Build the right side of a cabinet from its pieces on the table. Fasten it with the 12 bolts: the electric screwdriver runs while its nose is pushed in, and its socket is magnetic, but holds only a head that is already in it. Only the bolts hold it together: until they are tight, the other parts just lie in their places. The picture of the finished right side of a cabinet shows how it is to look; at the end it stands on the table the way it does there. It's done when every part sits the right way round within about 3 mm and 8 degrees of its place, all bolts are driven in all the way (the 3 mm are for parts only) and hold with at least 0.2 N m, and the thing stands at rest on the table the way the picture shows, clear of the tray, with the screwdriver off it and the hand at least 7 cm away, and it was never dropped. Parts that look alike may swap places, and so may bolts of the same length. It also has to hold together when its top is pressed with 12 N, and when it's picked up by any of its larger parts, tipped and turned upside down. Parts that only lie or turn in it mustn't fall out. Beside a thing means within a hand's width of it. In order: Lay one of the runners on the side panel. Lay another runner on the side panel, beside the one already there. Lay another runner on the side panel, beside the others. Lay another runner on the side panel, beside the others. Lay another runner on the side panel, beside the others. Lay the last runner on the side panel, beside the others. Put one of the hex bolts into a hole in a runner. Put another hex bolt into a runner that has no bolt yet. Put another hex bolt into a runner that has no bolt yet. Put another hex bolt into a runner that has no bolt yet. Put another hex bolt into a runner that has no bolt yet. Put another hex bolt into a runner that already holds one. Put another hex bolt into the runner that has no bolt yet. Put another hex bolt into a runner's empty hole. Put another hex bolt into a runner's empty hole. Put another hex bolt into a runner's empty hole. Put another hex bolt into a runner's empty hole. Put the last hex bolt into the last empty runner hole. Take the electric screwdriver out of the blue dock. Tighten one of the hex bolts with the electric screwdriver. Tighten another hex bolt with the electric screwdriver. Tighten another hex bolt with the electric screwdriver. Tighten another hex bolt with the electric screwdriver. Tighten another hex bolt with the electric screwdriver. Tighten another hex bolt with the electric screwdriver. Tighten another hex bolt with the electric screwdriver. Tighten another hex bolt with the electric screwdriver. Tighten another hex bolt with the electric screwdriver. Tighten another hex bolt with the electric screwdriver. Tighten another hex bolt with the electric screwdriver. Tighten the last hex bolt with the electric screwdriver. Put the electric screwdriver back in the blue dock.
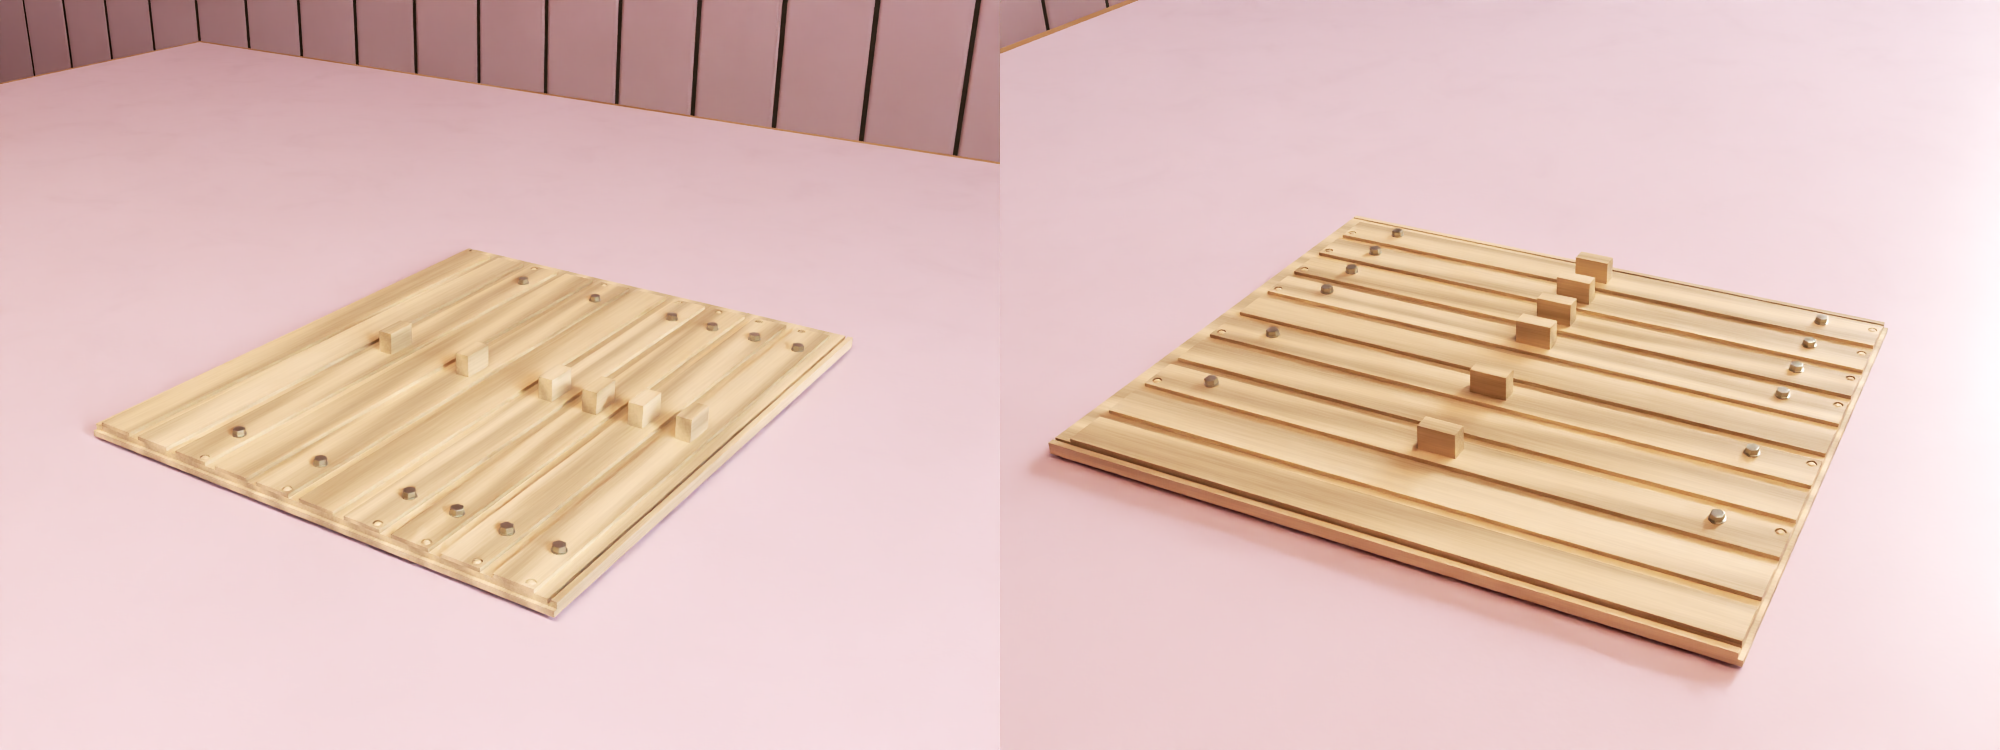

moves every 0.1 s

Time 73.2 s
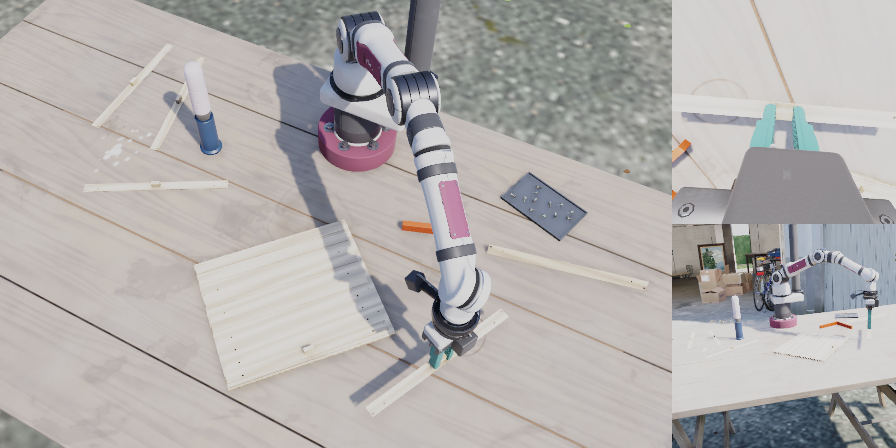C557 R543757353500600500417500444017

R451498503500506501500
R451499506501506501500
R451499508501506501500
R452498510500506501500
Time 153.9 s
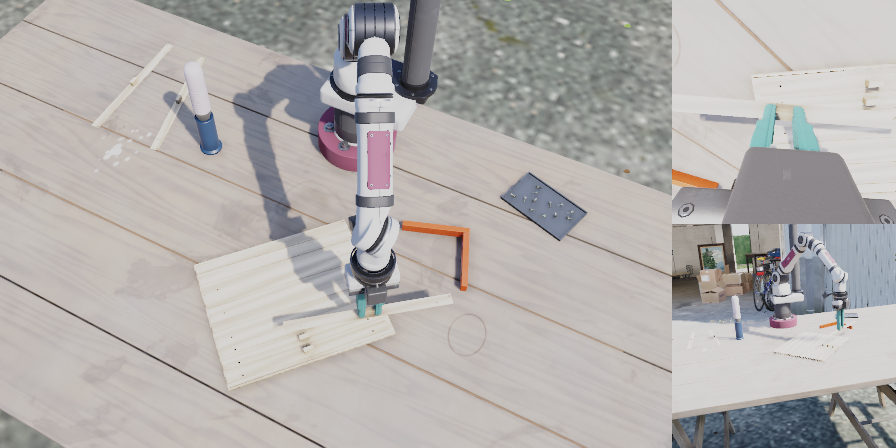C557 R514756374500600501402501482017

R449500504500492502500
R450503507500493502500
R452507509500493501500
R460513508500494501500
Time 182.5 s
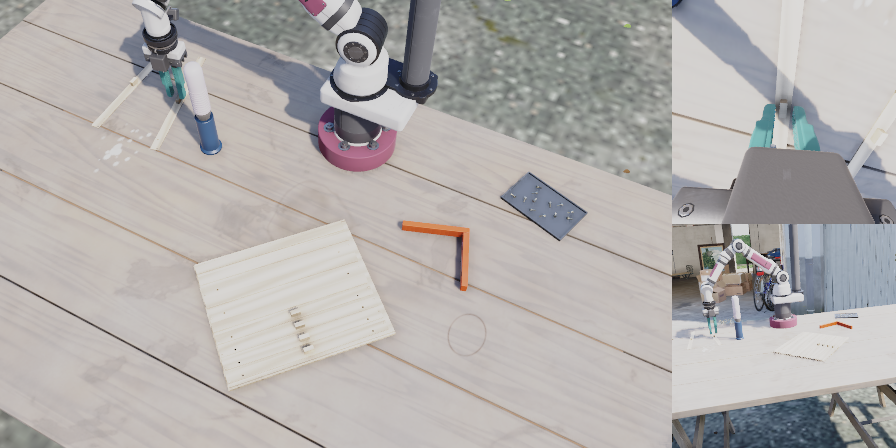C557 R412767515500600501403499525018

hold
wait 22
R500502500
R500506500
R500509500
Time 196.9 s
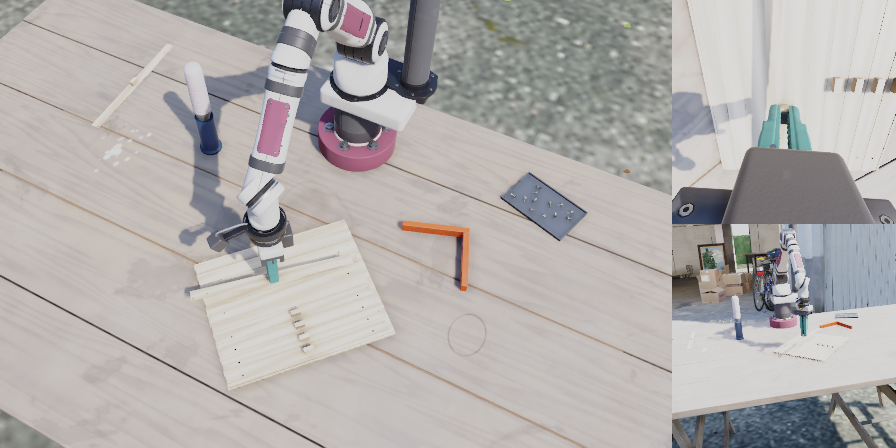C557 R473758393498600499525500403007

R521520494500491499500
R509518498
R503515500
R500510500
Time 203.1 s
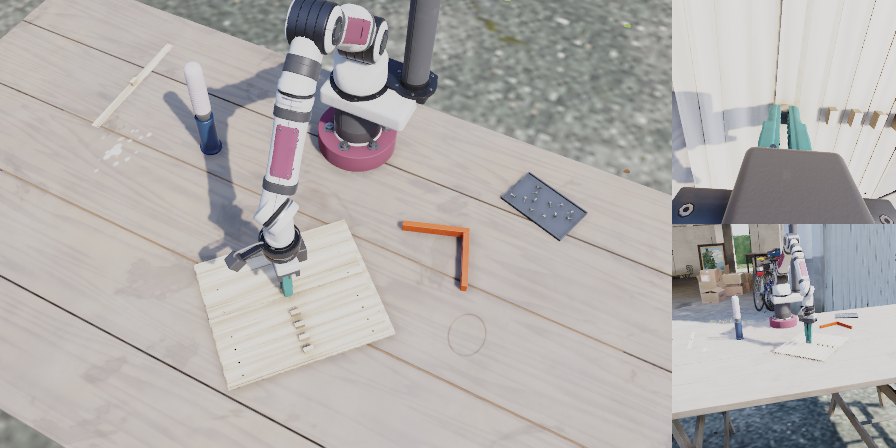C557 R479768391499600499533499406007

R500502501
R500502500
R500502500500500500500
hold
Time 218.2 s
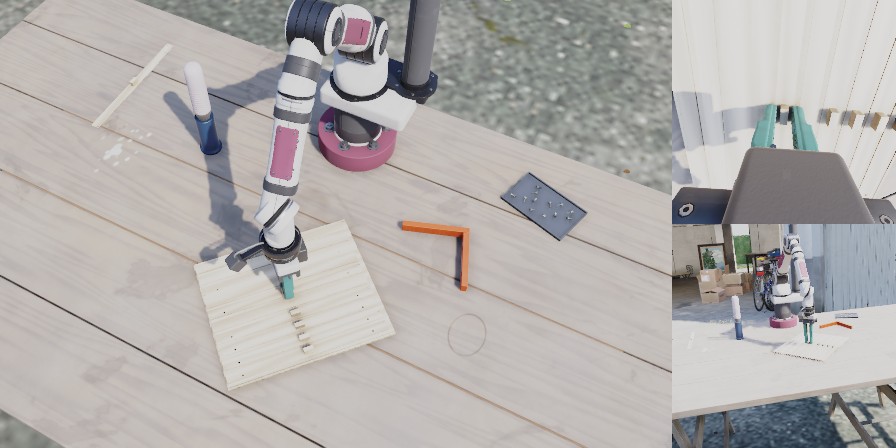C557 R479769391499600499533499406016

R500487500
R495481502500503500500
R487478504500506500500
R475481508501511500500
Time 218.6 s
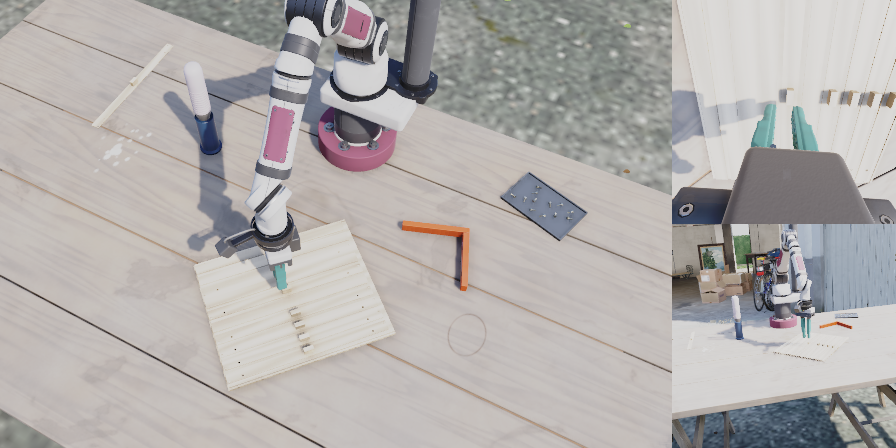C557 R476761392499600498529499404016

R464486514501517500500
R458491519500520500500
R456497521500521500500
R456500524501522500500
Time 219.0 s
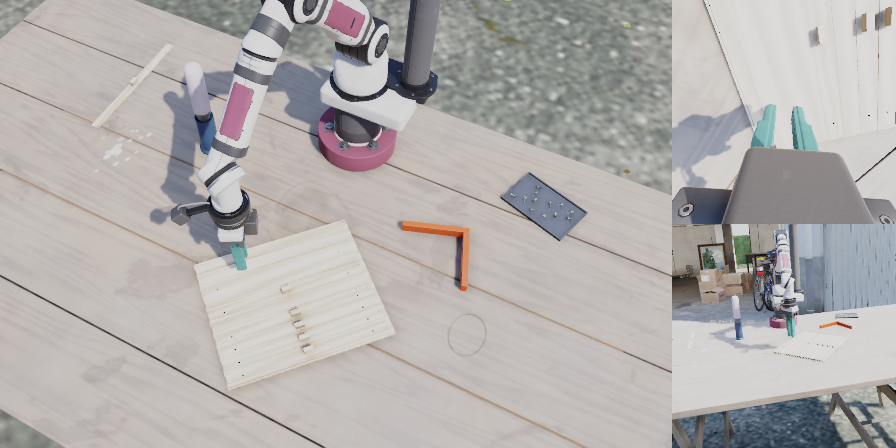C557 R456757401500600498497498400016

R457501527501522501500
R460501530501522501500
R461501531501522501504
R462501532501522501500
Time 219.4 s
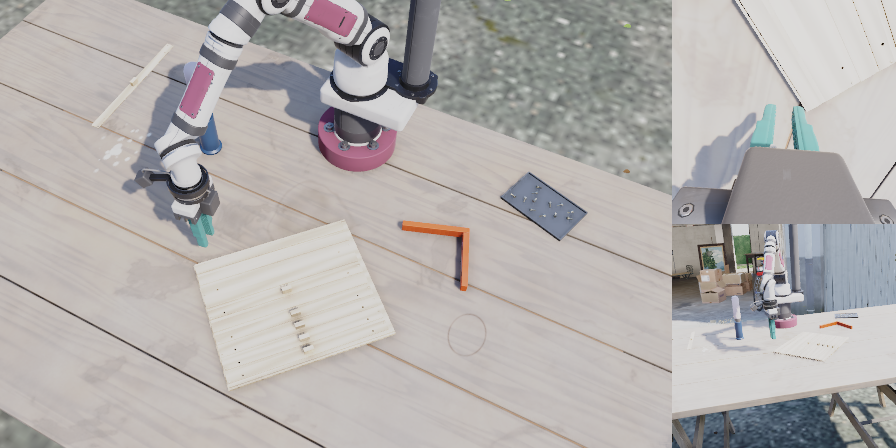C557 R441757413500600499468499405016

R462501534501522501500
R463500535501521501497
R463501536501521501500
R465502537501521501500
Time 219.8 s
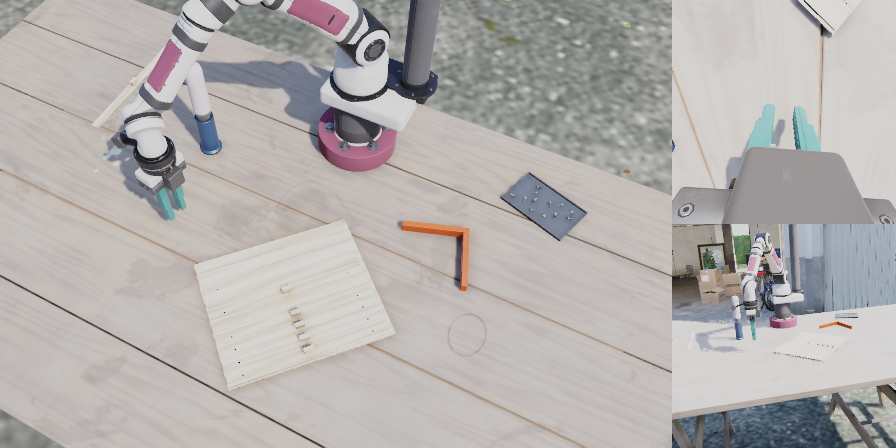C557 R423757430500600499436499423016

R466501539501521501500
R466501540501520501500
R466502541501520501500
R468502542501520501500
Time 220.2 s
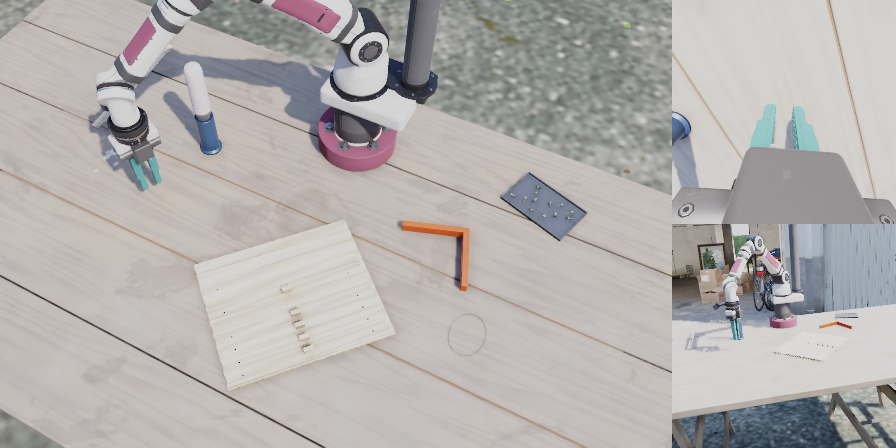C557 R409757448499600499416499446017

R471502542501520500500
R473501544501519500504
R475501545501518501500
R477501545502518501500
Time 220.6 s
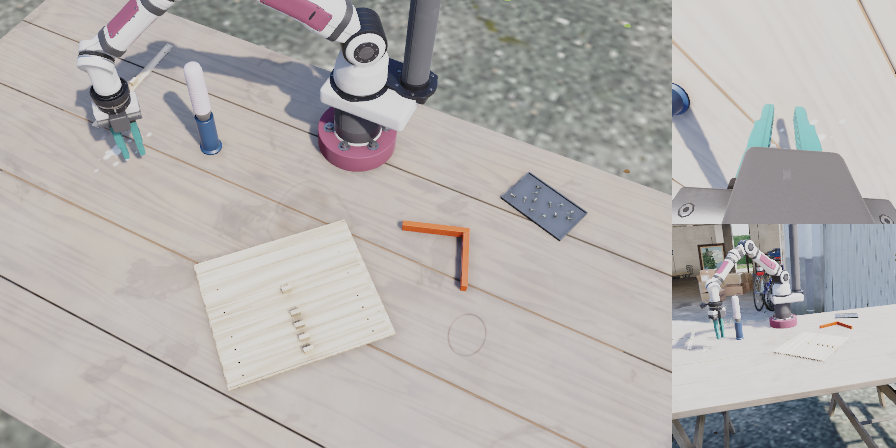C557 R397758467500600500404500472021

R479501546502518501500
R480501547501518501497
R482501548501518500500
R484502549501518500500
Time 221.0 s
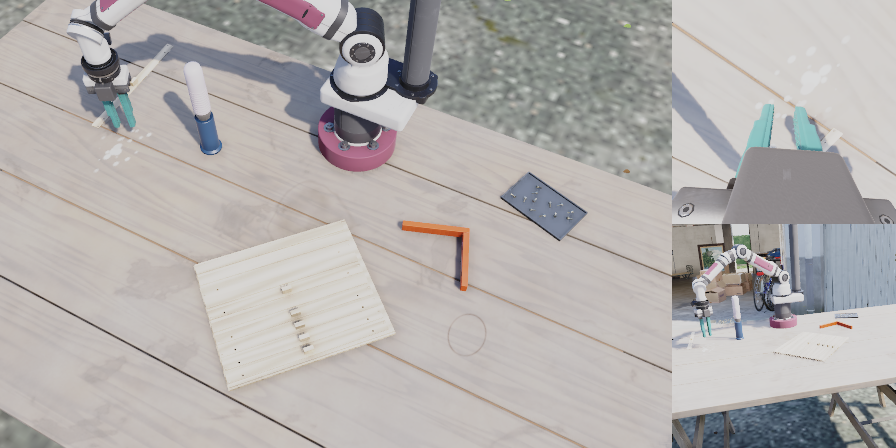C557 R390758485500600500400500496021

R486503551501517501500
R488503551501516501500
R490502550501517500500
R493504549501517500500
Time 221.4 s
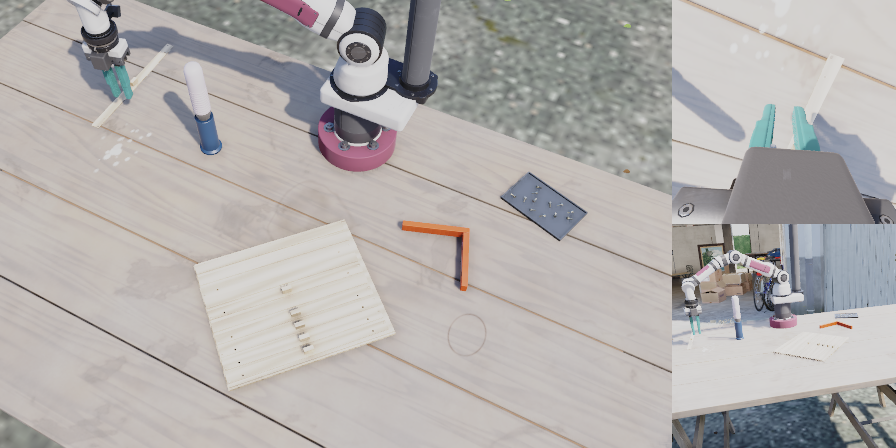C557 R385759510500600500403500525018

R495507549501516500500
R497510543501514500500
R498514535501511501500
R499517524501507501500
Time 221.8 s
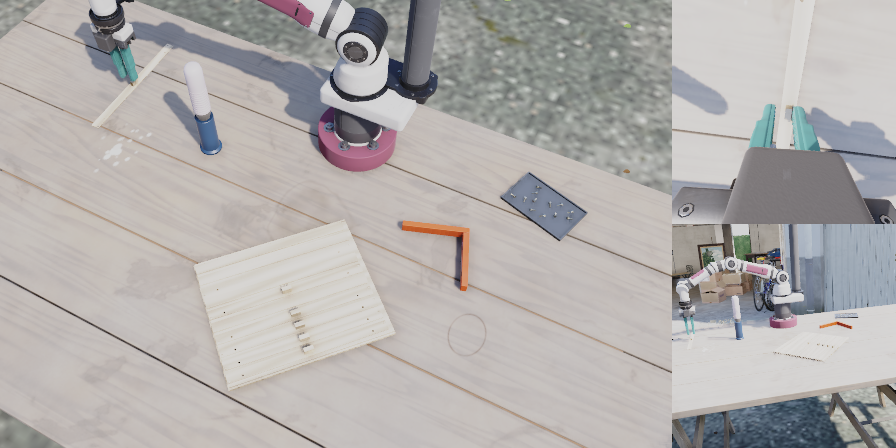C557 R384763527500600501410500543018

R500517513501504500500
R500512506
hold
hold
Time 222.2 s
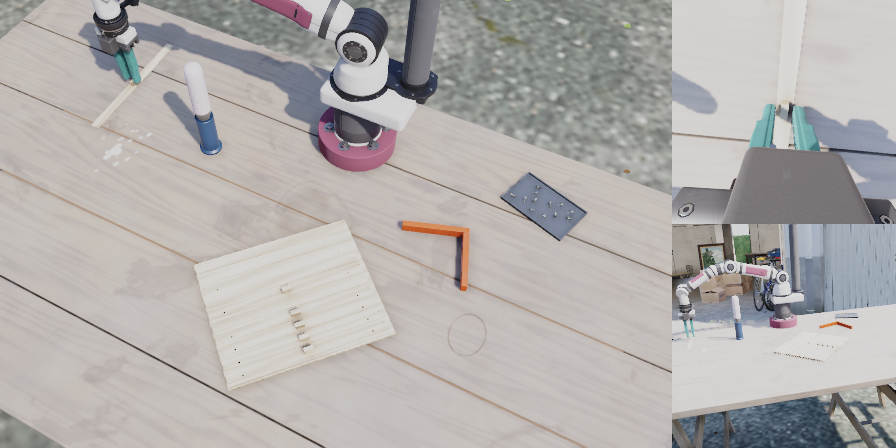C557 R384767529500600501411500545018

hold
hold
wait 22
R500502500
R500505501
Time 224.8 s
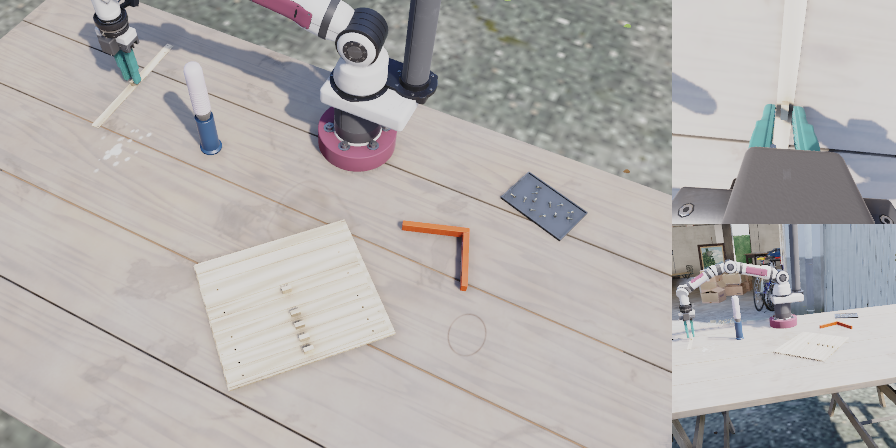C557 R384768529500600501411500545018

R500508501
R500508501
R500506501
R500503500
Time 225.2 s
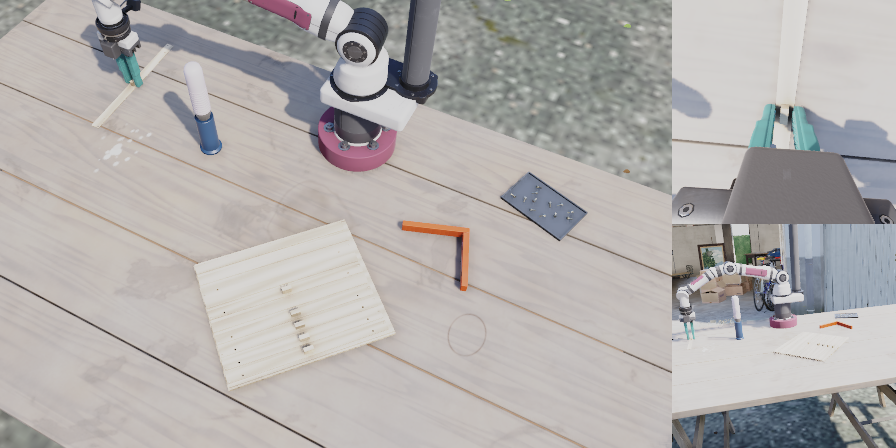C557 R384771529500600501411500545018

hold
hold
R500500500500500500482
hold
hold
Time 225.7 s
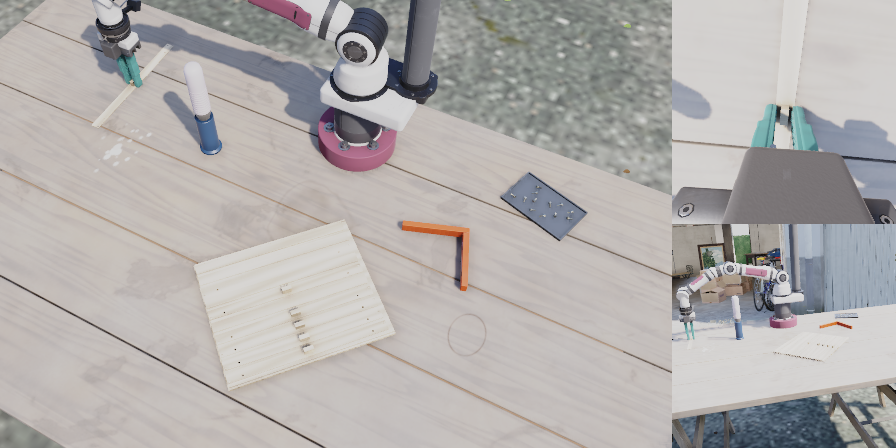C557 R384771529500600501411500545015

hold
hold
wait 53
R500498500
R500491500
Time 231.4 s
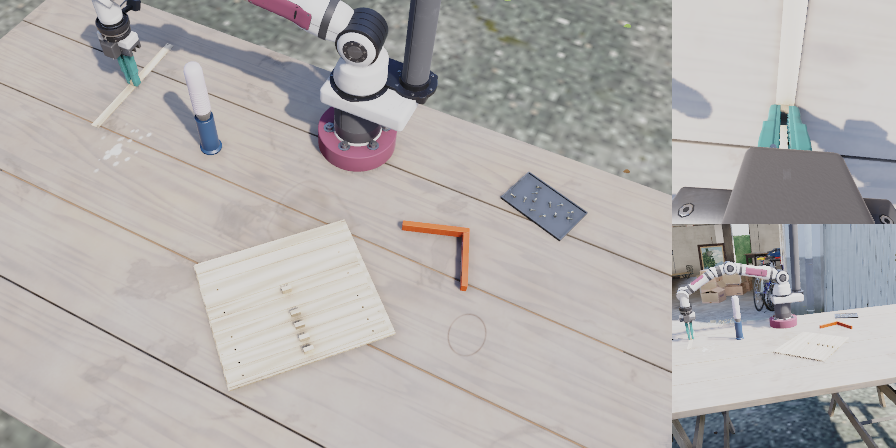C557 R384770529500600501411500545007

R500485498
R499483492500501500500
R496483485500502500500
R490484477500503500500
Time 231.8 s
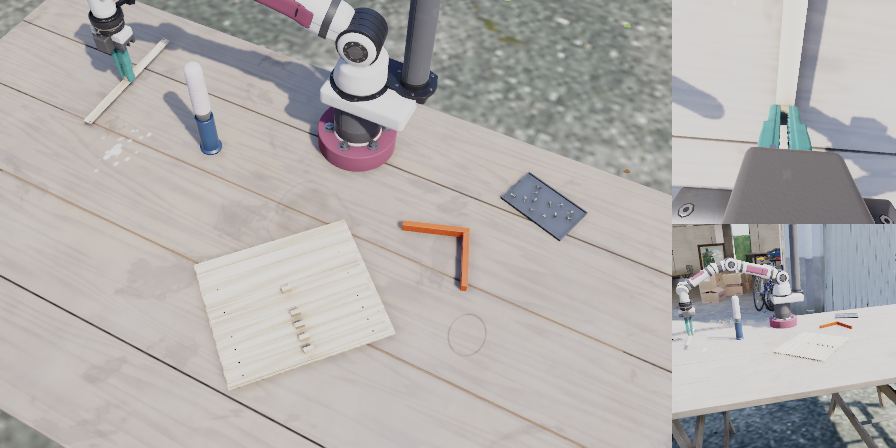C557 R383763524500600502412499547007

R487487469499504500500
R487490460499505500500
R488493453500505500500
R492496452500505500500
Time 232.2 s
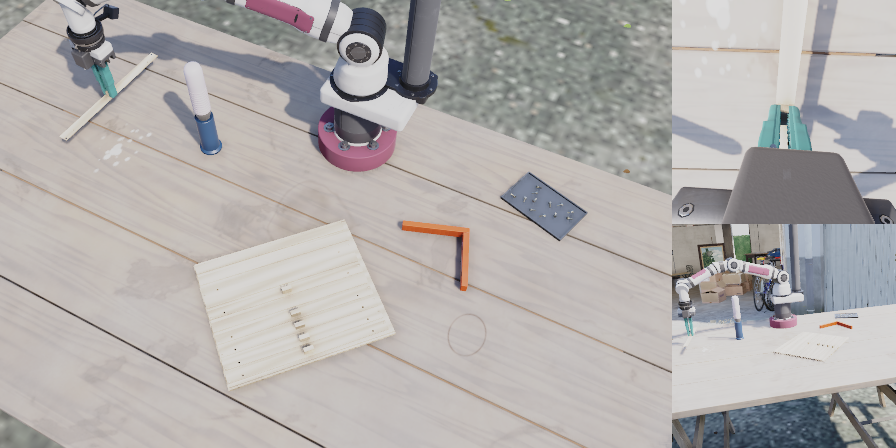C557 R378759509500600502415499552007

R495497452499505500500
R499498450499505500500
R503499450499506500500
R507500451499506500500
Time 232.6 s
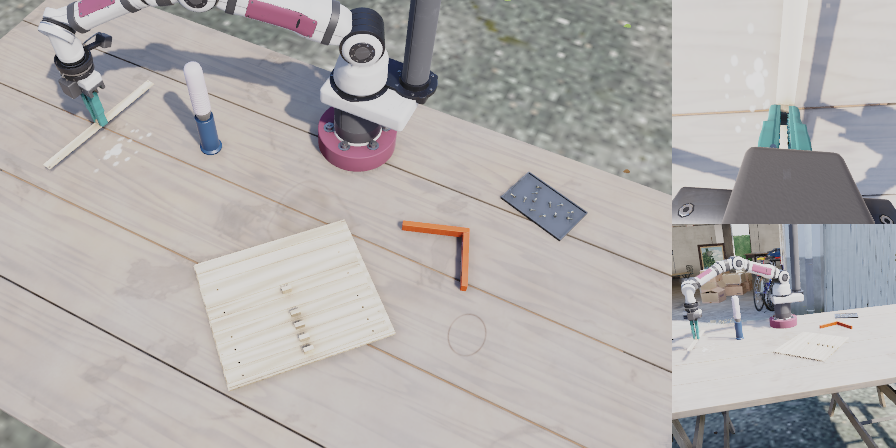C557 R377758484500600502420499560007

R512500452499505500500
R516499453500505500500
R519499454500506499500
R522499455499506499500
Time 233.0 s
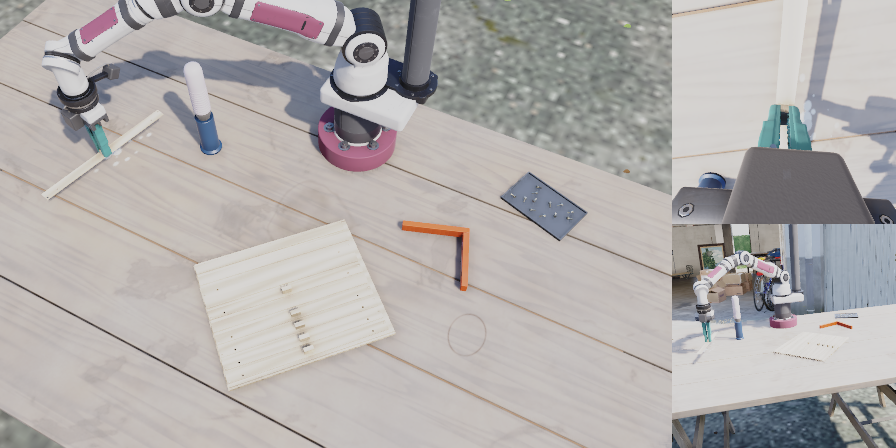C557 R384758463500600502426498567007

R525499456499505499500
R526498457499505499500
R527498459499506499500
R528499460500506500500
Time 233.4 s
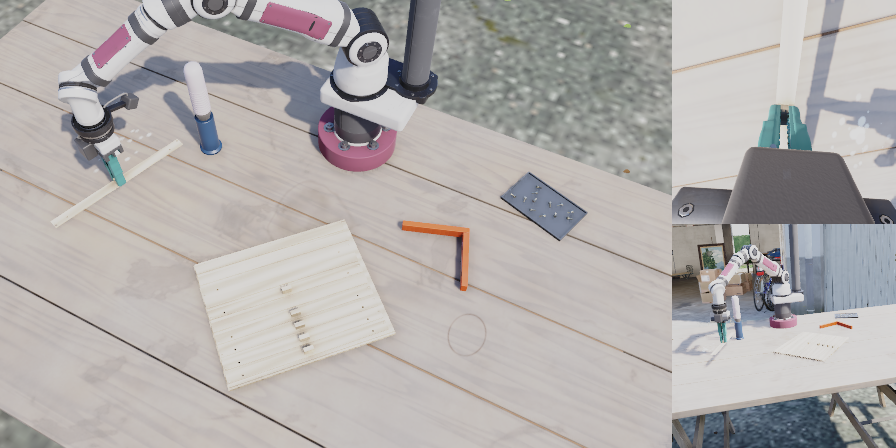C557 R394757447500600502431499572007

R531500461500506499500
R534499463499506499500
R536499465499506499500
R538499467499506499500
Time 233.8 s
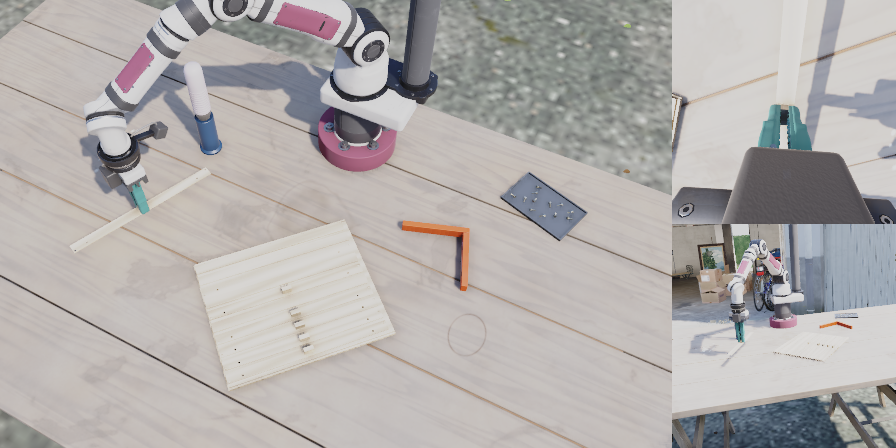C557 R411757428500600502439498579007

R539498470500506499500
R541498472500506499500
R542498474499506499500
R544498477499506499500
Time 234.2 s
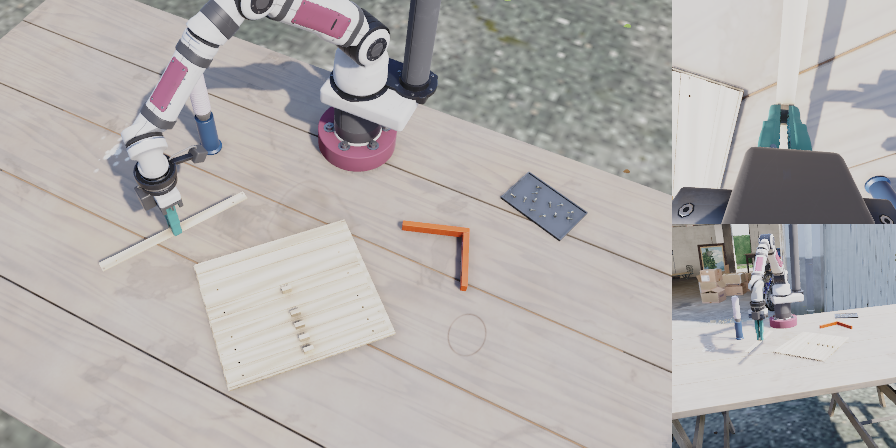C557 R429756416499600501447498585007

R545499479500506498500
R546499481500506498500
R547499483500507499500
R548500485500507499500
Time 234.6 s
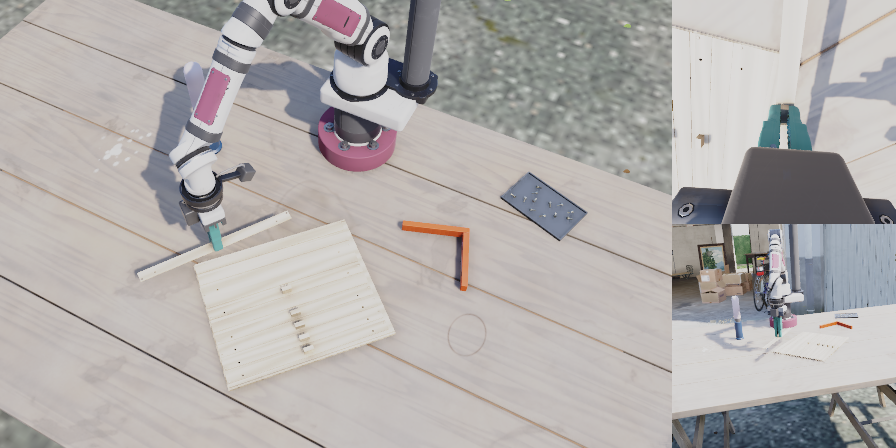C557 R450756407499600502456498590007

R548501488499507499500
R549504491499507498500
R546509494500506498500
R536515497500505499500
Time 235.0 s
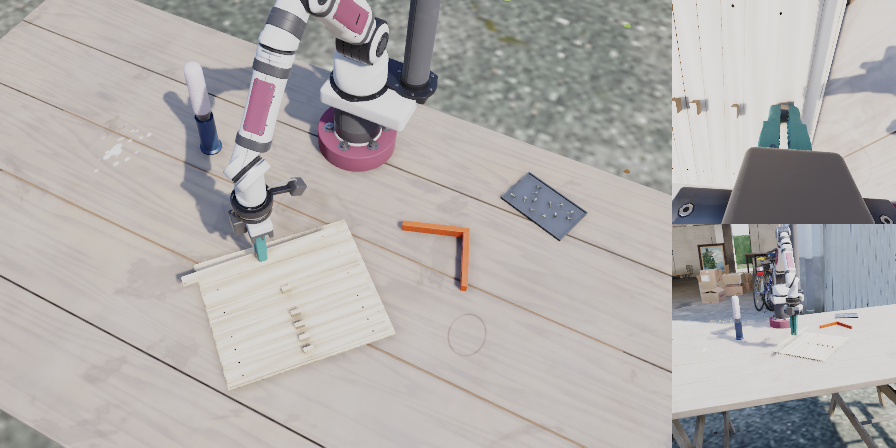C557 R468758404500600501464499593007

R526519498500504499500
R514519499
R505516500
R501512499
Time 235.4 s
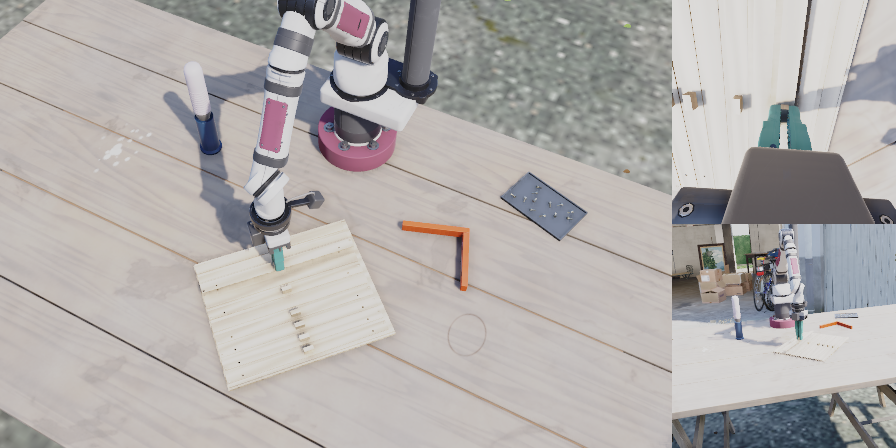C557 R475766403501600501467499594007

R500507499
hold
R500501500
hold
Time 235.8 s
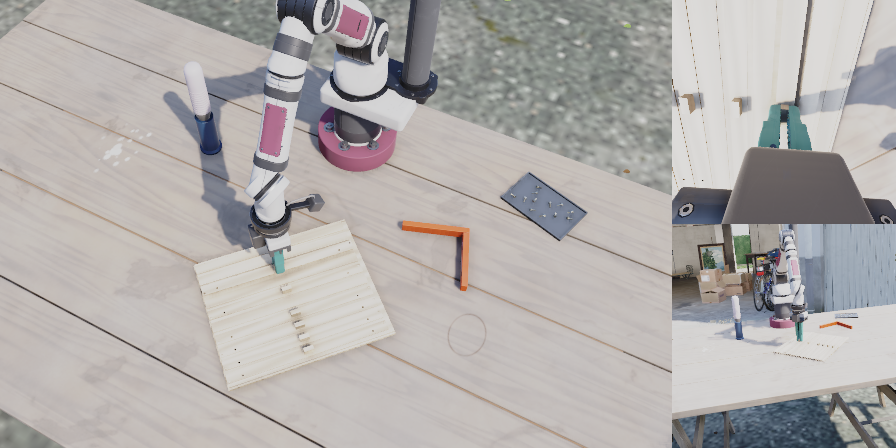C557 R475768403501600501467499594007

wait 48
R500501500
R500502500
R500503500
R499503500
